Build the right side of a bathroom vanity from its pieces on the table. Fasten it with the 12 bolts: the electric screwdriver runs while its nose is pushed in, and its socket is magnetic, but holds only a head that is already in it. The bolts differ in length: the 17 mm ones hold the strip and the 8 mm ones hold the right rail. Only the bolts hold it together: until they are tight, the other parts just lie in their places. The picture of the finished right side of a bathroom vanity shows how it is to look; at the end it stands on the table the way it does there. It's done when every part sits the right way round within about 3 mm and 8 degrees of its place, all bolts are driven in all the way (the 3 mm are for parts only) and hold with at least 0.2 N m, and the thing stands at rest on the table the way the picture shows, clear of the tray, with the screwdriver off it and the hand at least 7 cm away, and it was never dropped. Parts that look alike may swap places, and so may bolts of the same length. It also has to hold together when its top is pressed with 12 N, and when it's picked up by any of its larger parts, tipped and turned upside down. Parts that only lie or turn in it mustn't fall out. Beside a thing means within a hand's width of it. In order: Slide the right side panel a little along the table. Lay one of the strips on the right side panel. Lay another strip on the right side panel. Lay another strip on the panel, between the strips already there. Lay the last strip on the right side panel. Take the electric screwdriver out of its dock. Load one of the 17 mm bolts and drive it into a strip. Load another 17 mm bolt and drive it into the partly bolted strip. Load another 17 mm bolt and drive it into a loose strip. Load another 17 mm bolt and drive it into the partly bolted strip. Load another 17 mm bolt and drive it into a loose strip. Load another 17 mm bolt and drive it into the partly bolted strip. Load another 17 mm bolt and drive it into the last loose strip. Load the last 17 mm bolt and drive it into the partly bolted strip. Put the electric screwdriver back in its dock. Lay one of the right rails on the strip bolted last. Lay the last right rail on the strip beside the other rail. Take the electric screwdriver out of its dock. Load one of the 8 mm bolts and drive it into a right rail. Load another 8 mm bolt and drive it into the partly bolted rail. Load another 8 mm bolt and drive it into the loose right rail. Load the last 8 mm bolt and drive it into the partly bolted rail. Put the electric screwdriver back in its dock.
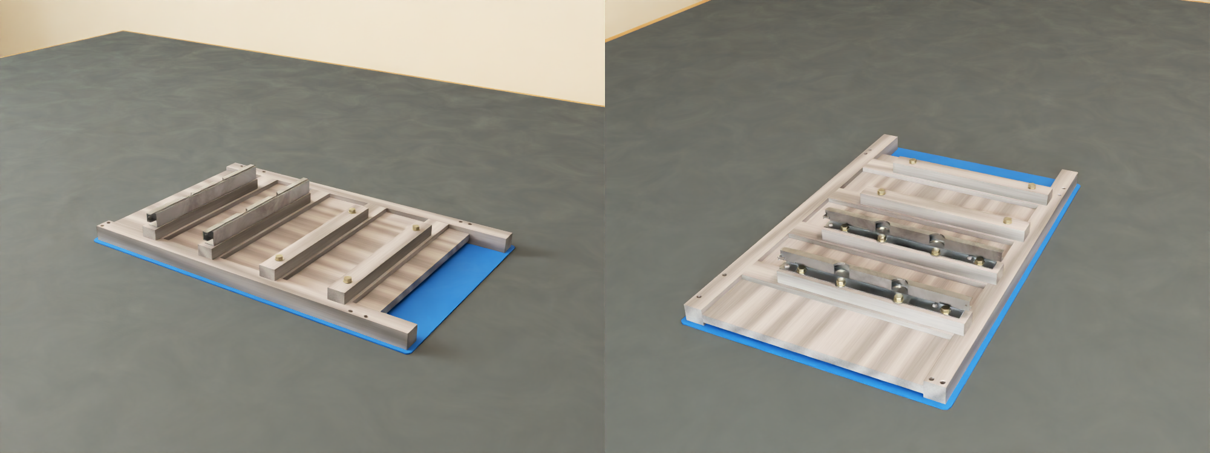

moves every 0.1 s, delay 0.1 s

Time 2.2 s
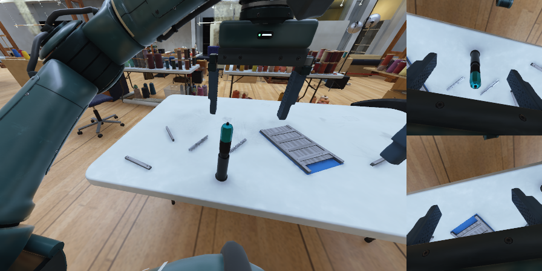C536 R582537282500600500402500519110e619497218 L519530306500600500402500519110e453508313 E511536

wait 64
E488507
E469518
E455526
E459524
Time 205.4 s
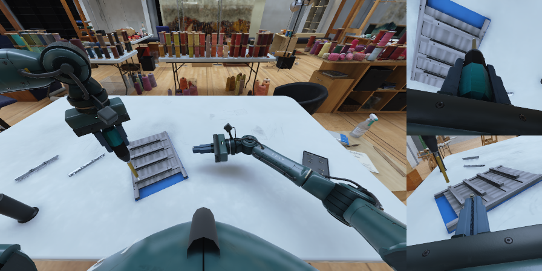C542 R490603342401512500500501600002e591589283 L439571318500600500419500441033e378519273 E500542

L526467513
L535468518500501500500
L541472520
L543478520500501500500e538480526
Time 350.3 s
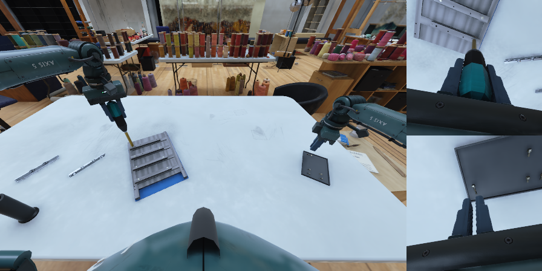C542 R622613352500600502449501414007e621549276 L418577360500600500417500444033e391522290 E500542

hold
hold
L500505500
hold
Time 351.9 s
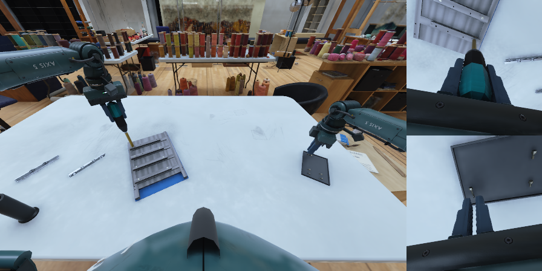C542 R621618351500600501452501412007e621550276 L418578360499600500417500444033e391522290 E500542

R500510500
R500508500
R500505501
R500503501
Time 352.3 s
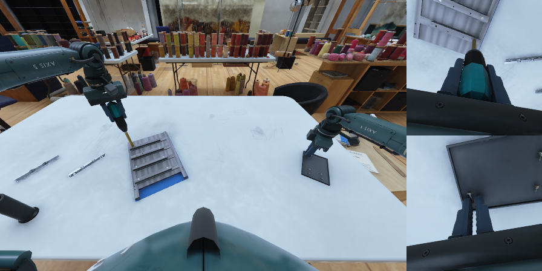C542 R621622351500600502452501412007e620552277 L418578360499600500417500444033e391522290 E500542

R501502500 L499505500
R502501499
R502500498
R502501499 L500504500
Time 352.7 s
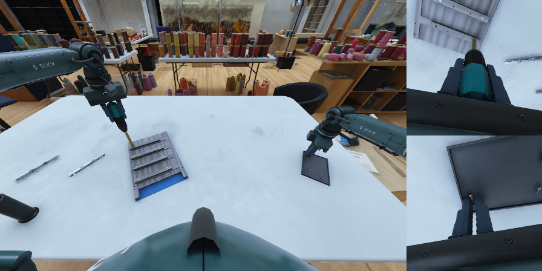C542 R621623351500600502452501412007e620552277 L418578360500600500417500444033e391522290 E500542

hold
hold
R500501500 L500505500
hold
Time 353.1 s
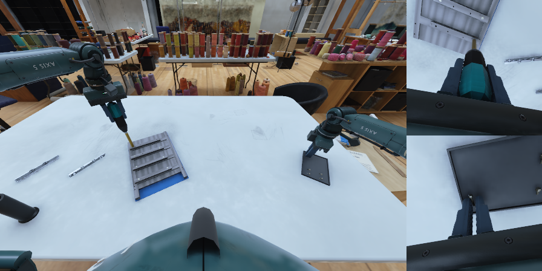C542 R622623351500600502452501412007e620552277 L418578360500600500417500444033e391522290 E500542

hold
hold
hold
hold
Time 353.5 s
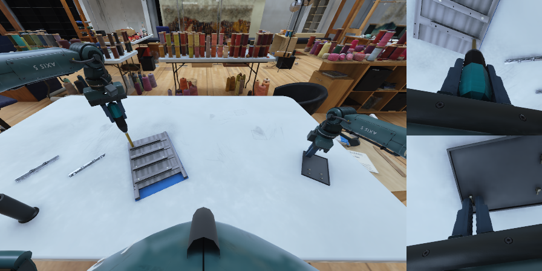C542 R622623351500600502452501412007e620552276 L418578360500600500417500444033e391522290 E500542

hold
hold
hold
hold
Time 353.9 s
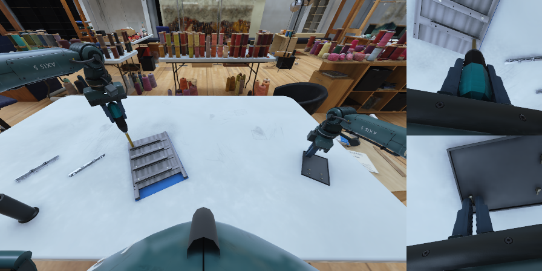C542 R622623351500600502452501412007e620552276 L418578360500600500417500444033e391522290 E500542

hold
hold
L499505500
hold
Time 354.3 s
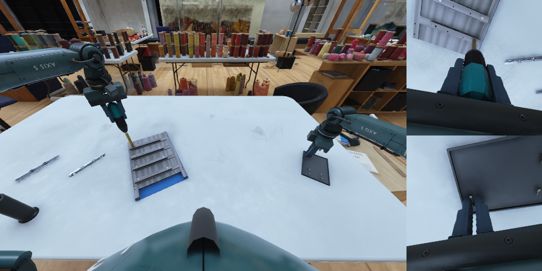C542 R622623351500600502452501412007e620552276 L418578360500600500417500444033e391522290 E500542

hold
hold
hold
hold
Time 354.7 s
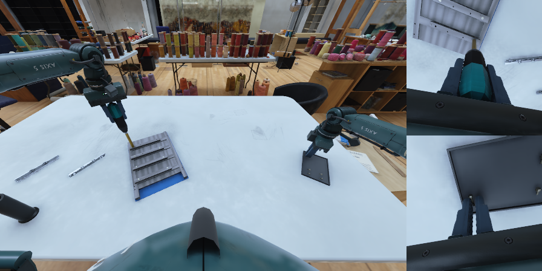C542 R622623351500600502452501412007e620552276 L417579360500600500417500444033e391522290 E500542

hold
L500505500
hold
hold
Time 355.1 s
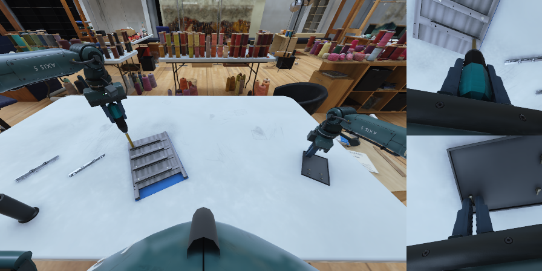C542 R622623351500600502452501412007e620552276 L418579360500600500417500444033e391522290 E500542

hold
L499503500
R500502500 L499501500
R500502500500500500493 L500499500
L500498500500498500500
L500498500499496500500
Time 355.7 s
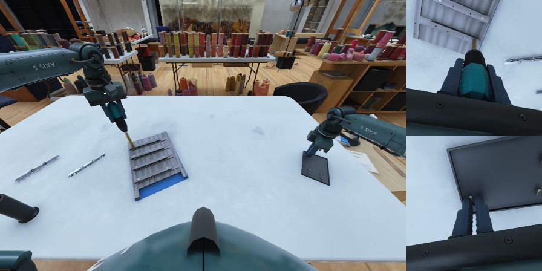C542 R622623351500600502452501412007e620552276 L418578360500600500417500444033e391522290 E500542

L500497500
L501496500
L501494499
L500493500
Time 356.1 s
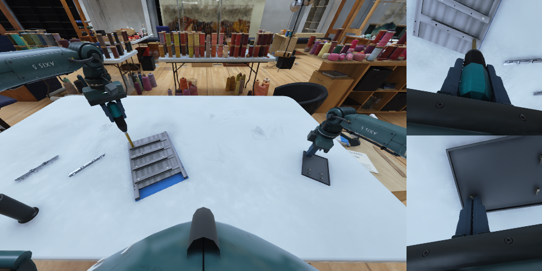C542 R622623350500600501452501412001e621552276 L418578360500600500419500441033e391522290 E500542

hold
hold
L501499500
hold
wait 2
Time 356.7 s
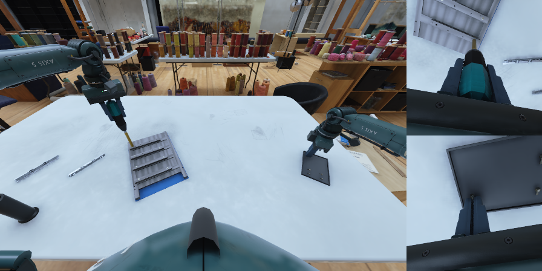C542 R622623351500600501452501412002e620552276 L418576360500600499419500441033e391522290 E500542

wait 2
R500500500 L500495500
R500496500 L500490500
R495489500500496502500 L504482499501500500500
R487481499500489504500 L508476498
R474479499501480508500 L518472495
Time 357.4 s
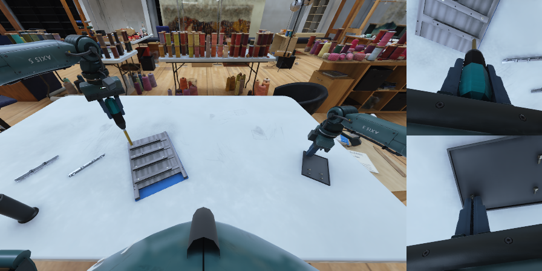C542 R621621350499600501454501411002e621552276 L418573360500600500419500441033e391520290 E500542

R461482498502470512500 L529471493
R453486497504464514500 L539472491
R451489496507463515500 L543476490500501500500e516484505
R451491496509464516500 L544480489
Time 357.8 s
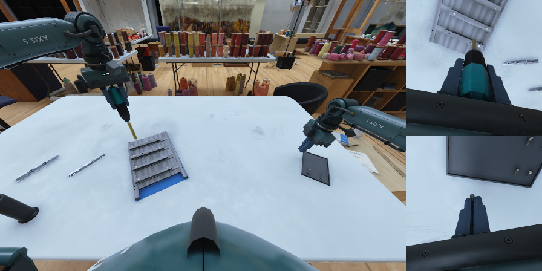C542 R606613350484599501492500400002e622550275 L429561357500600500419500441033e395515291 E500542

R451493497510464516500 L545483489500501500500
R450494497513464515500 L546485489
R450495496515464515500 L547487488
R452495496517465516500e498506501 L546489488500501500500e523488508
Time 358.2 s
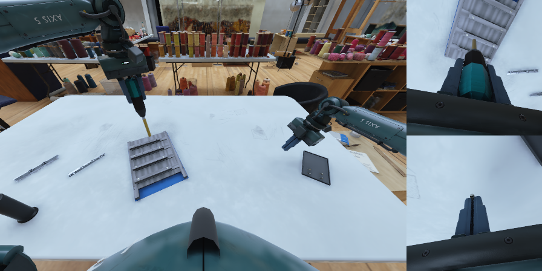C542 R585610348462592501542519411002e622553274 L448554353500600500418500442033e403509294 E500542

R451495496519466516500 L548490488
R450496496521468515500 L548492489500501500500
R451496496522469515500 L548495489
R452496496524470515500 L547499489e529493508
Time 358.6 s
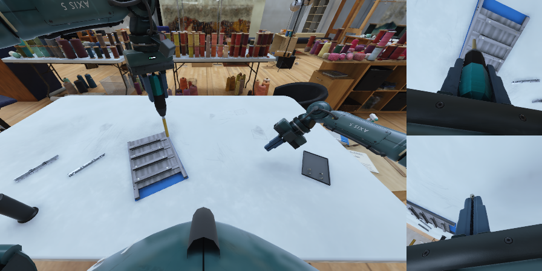C542 R564608347442581501570551449002e620556275 L468550347499600500418499443033e413505297 E500542

R452496497526472515500 L547504489500501499500
R451497497528473516500 L539508490
R452497497529474516500 L526513493
R451497496531476515500 L512513497500500500500
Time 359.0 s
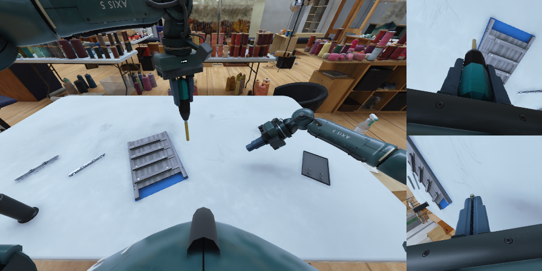C542 R544606346425566501566575503002e616564277 L487552343500600500417500444033e425504301 E500542

R452497496532478515500 L504509499
R453497496533480515500
R452497496534482516500 L500500500
R452497496535484515500
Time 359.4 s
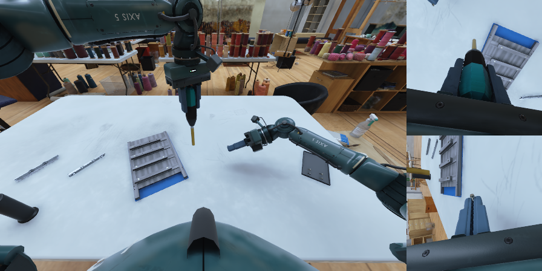C542 R523605344412548500540572557002e609574279 L490556342500600500417500444033e427505302 E500542

R453497496536486515500
R454497497537488515500
R453497497537490515500
R460497497533492513500
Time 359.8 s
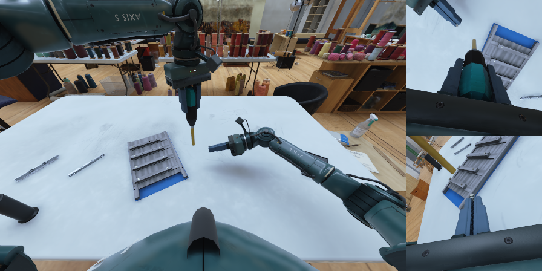C542 R503604343404528500511538592002e598587280 L490556342500600500417500444033e427505302 E500542

R469498497526495510500
R481499497516498507500
R492500499507499503500
hold
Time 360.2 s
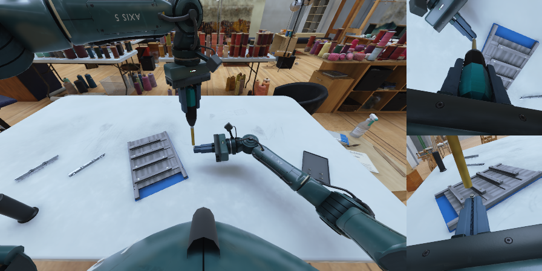C542 R490603342401513500500502600002e587595280 L490556342500600500417500444033e427505302 E500542

hold
hold
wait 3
L500501500
L500505500
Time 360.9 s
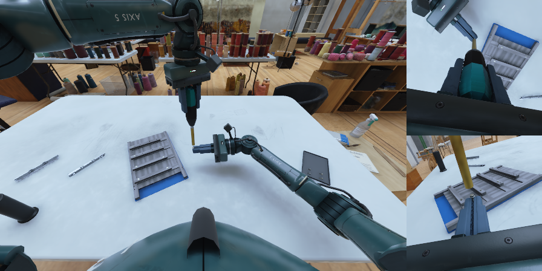C542 R489603342401512500500500600002e586595280 L490556342500600500417500444033e427505302 E500542

L499508500
L500507500
R500499499 L500505499
L500504499
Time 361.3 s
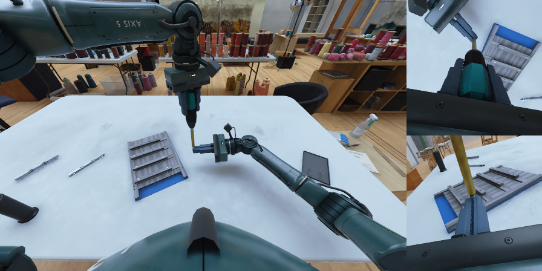C542 R489603342401512500500500600002e586595280 L490559342500600500417500444033e426506303 E500542

R500499500500500501500 L500504500
R499498500500500502500 L500507500
R499498500500500504500 L500508500
R499497500501500506500
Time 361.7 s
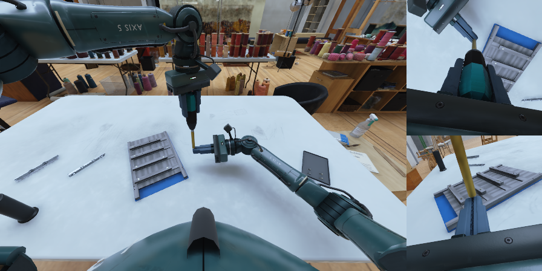C542 R489604342401512500500501600002e586596279 L490561342500600500417500444033e426507303 E500542

R500496500501500507500
R500496500500500507500
R499496500500500506500
R499497500500500504500 L500503500
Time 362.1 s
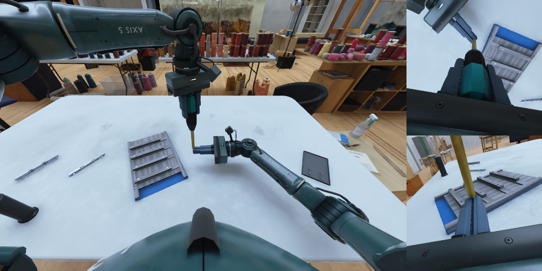C542 R489603342400505500500500600002e584598278 L490561342500600499417499444033e426508303 E500542

L500502500
L500499500
L500498500
hold
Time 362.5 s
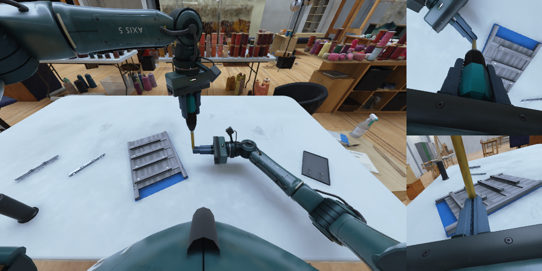C542 R489603342400502500500500600002e583599277 L490561342500600499417500444033e426507303 E500542

hold
hold
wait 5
R500500499500500500528
hold
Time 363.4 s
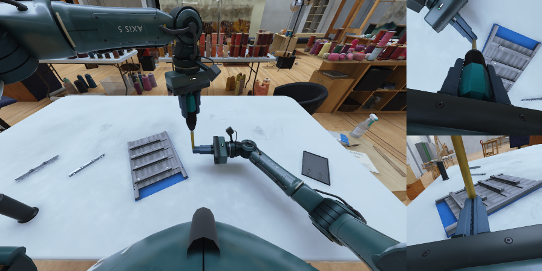C542 R489603342400502500500500600002e583599277 L490561342500600499417500444033e426507303 E500542

hold
hold
R500501500
hold
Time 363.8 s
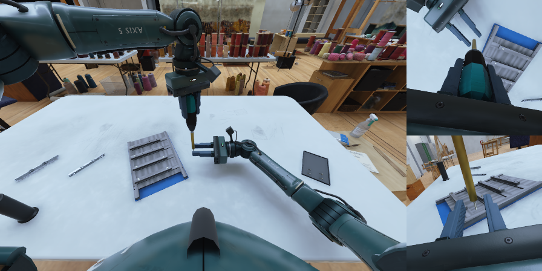C542 R489603342400502500500500600030e583599277 L490562342500600500417500444033e426508303 E500542

L500497500
R503501500 L501494500
R508500499 L500490500e502493497
R517499499500500497500 L495485503
R525497500500500493500 L487482508
